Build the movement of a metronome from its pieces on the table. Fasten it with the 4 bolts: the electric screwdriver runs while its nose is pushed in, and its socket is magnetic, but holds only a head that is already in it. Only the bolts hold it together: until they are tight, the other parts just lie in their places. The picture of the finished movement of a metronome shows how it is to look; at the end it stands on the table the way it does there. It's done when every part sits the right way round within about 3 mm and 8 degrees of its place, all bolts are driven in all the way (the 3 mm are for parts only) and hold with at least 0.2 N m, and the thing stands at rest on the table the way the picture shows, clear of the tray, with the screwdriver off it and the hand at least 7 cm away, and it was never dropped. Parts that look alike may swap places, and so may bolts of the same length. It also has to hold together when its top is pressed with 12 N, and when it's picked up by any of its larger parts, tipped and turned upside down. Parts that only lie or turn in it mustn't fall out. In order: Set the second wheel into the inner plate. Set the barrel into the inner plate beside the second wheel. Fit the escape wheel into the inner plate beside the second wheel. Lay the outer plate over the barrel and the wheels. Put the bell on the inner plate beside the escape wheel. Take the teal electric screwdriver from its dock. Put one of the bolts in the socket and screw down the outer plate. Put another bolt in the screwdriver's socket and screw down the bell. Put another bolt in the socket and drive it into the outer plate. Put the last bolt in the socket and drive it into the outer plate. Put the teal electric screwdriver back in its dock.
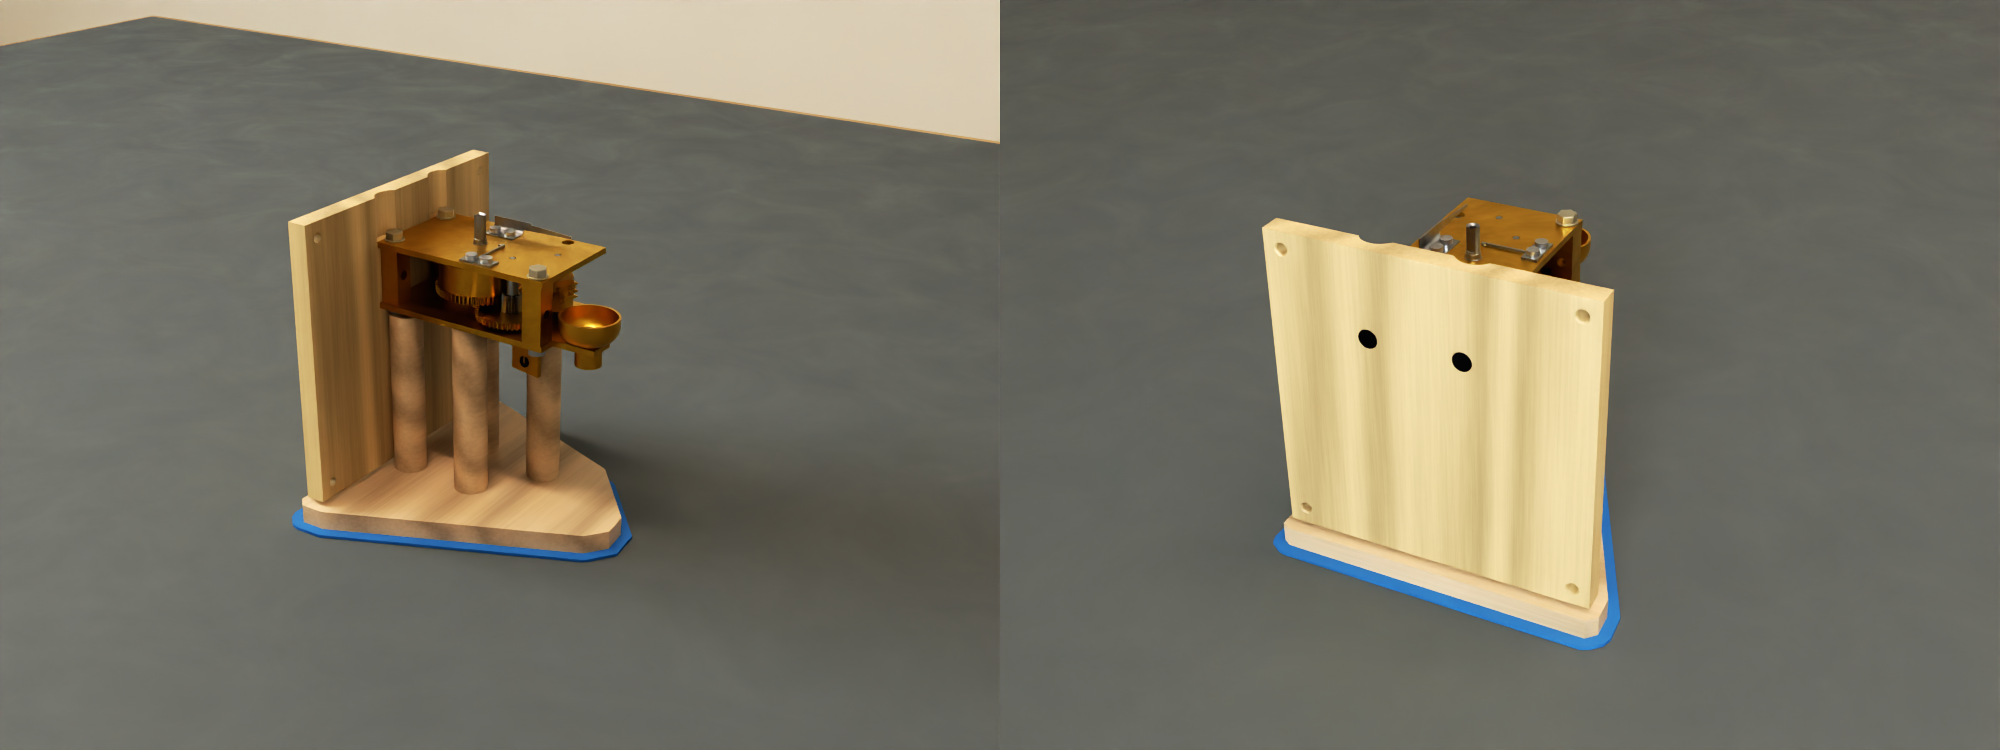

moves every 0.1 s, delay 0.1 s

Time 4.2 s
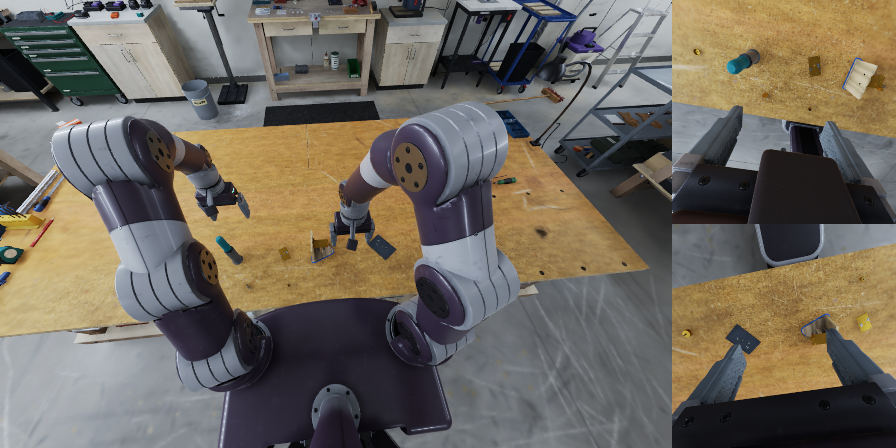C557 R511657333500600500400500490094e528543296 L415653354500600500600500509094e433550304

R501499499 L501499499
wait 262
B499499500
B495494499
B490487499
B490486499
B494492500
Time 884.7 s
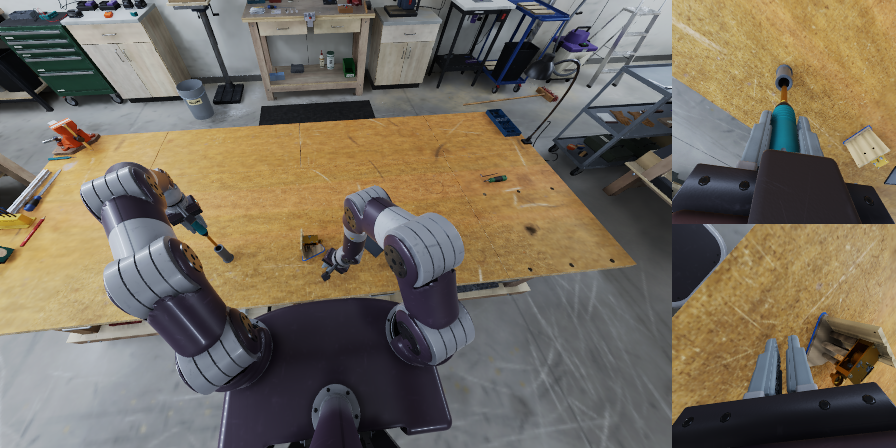C557 R490720337460590516421457544012e518600320 L377675357500600500581500559030e410578311

hold
hold
L502498499
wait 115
L501500499
L501502499
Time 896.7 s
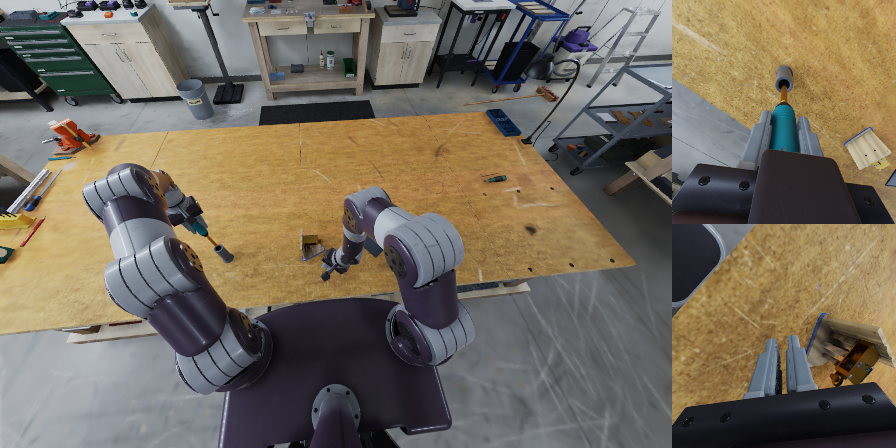C557 R489720337460590516421457544012e517600320 L377676357500600500581500559030e410578311

L500510499
L500519500
L499526500
L499527499501500500500
L499526499
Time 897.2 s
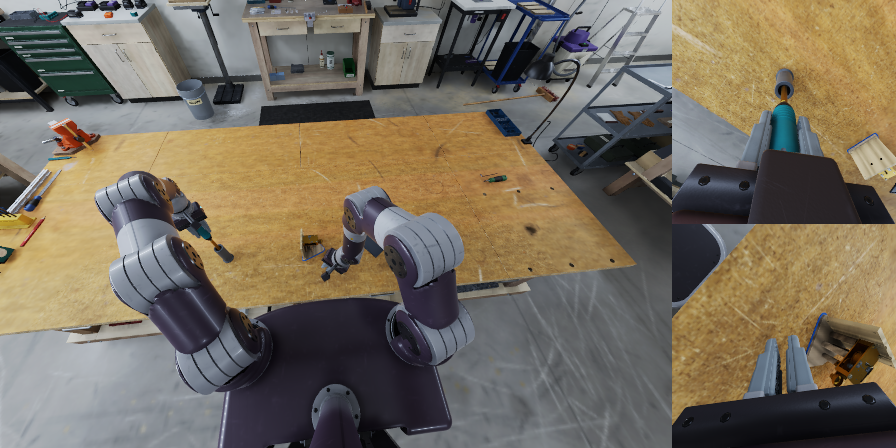C557 R489720337460590516421457544012e517600320 L376686358500600499581500559030e408584313

L500526499
L502526499
L503525499
L503521499
L503517498
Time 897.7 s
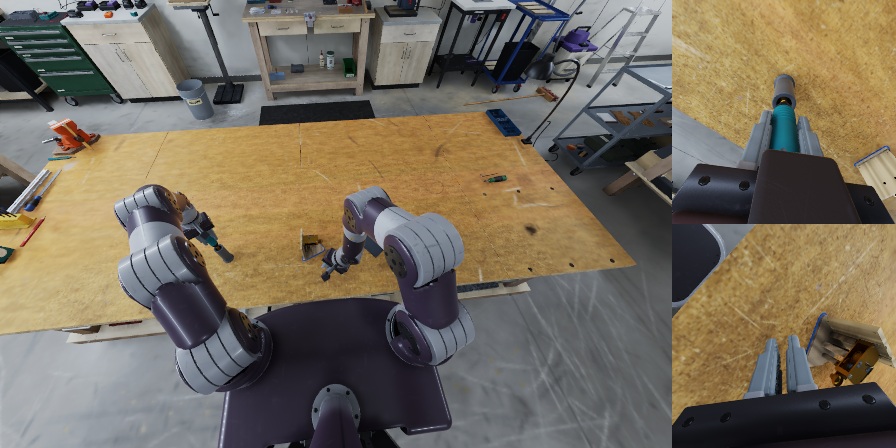C557 R490720337460590516421457544012e517600320 L376701358500600500581500559030e406595316

L502512498
L502509498
L501505499
L501503500
L500501500
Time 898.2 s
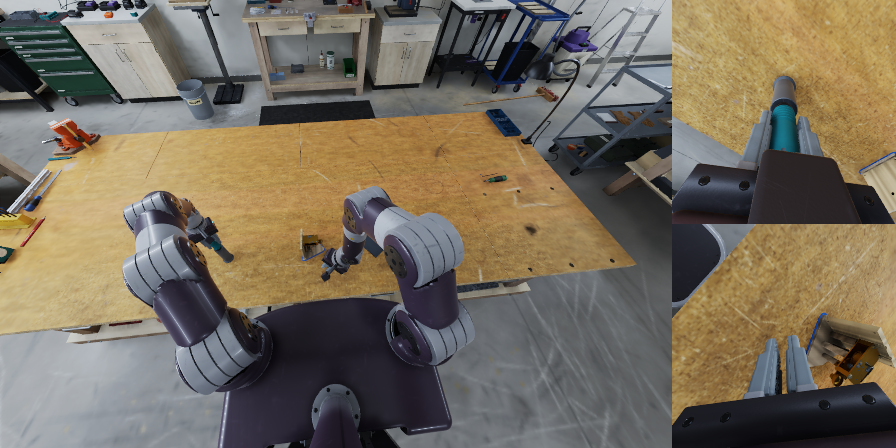C557 R489720337459590516421457544012e517600320 L376706357500600500581500559030e406600317

hold
hold
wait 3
L500501500500500500522
hold
hold
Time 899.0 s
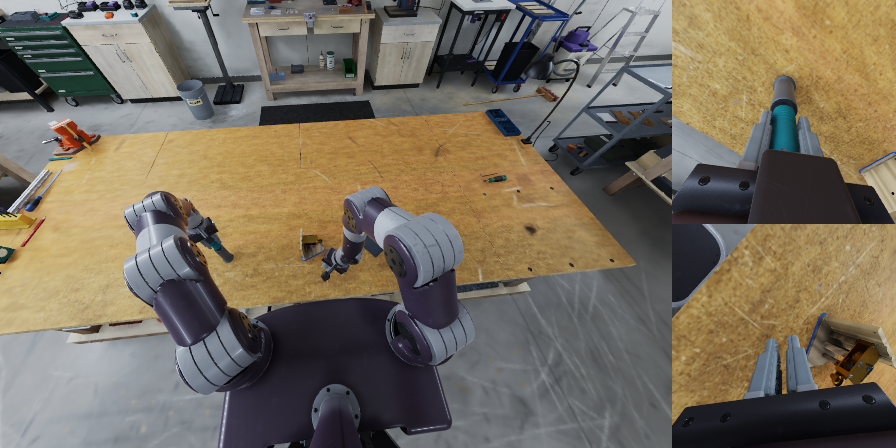C557 R489720337459590516421457544012e517600320 L376707358500600500581500559034e405601317

L501499500501500501500
L502497499
L502493499
L501487499
L501477499
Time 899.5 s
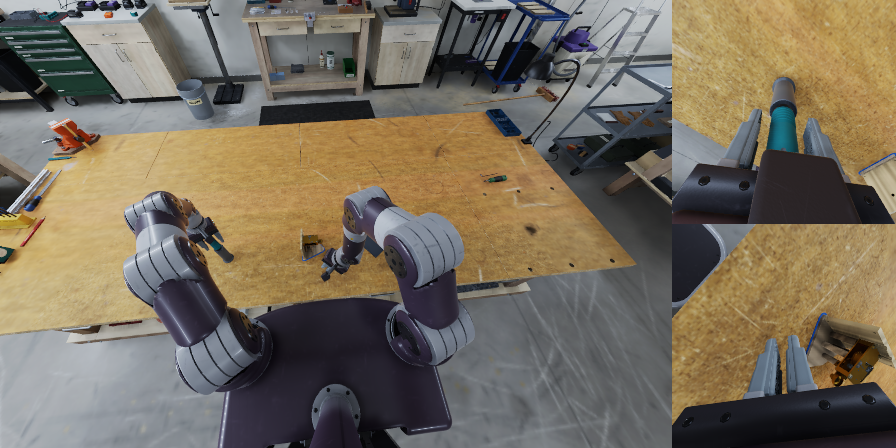C557 R489720337460590516421457544012e517600320 L376706358500600500581500559052e406601317

L500468499
L501461499
L501459499
L501460497
L500466496
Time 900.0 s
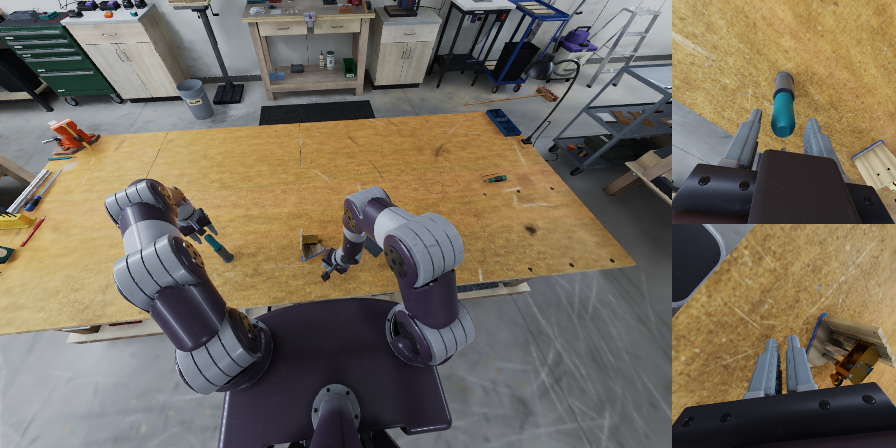C557 R489720337459590516421457544012e517600320 L376691358500600501581500559052e407588314

L501475497
L501484499
L502492500
hold
hold
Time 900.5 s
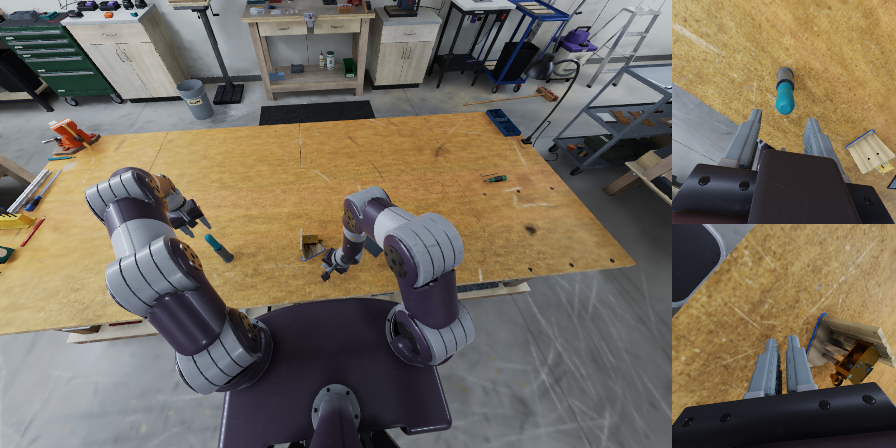C557 R489720337460590516421457544012e517600320 L376680357500600500581500559052e409580312

hold
hold
hold
hold
hold
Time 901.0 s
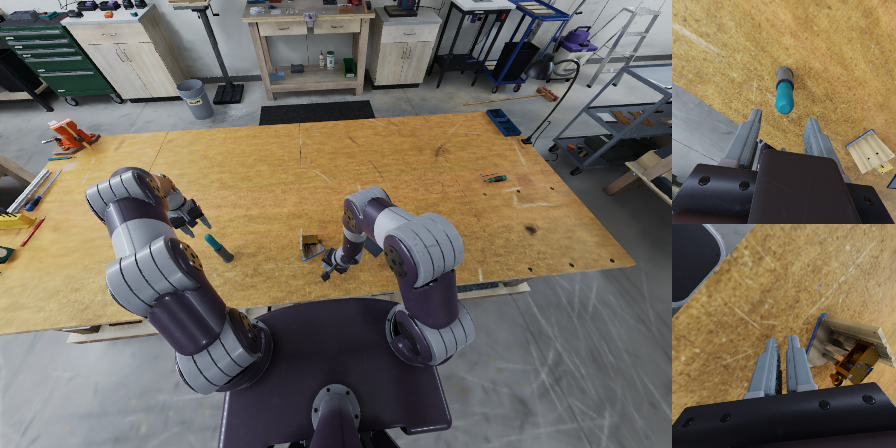C557 R489720337460590516421457544012e517600320 L376680357500600500581500559052e409581312

hold
hold
hold
hold
hold
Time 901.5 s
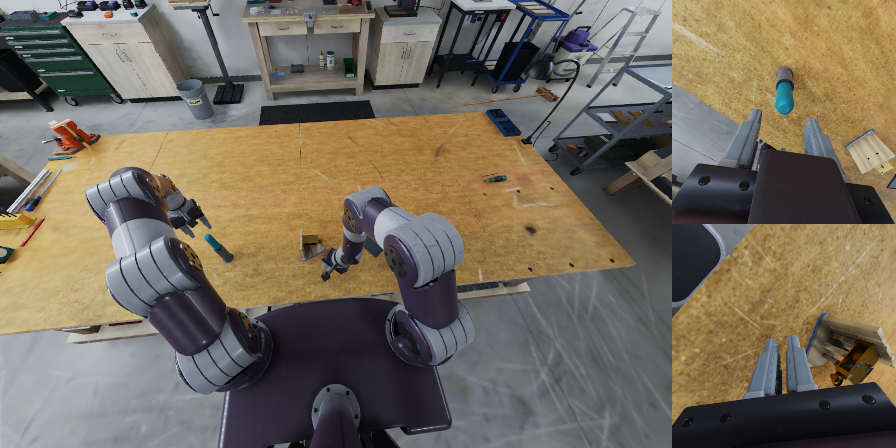C557 R489720337460590516421457544012e517600320 L376680357500600500581500559052e409581312

done
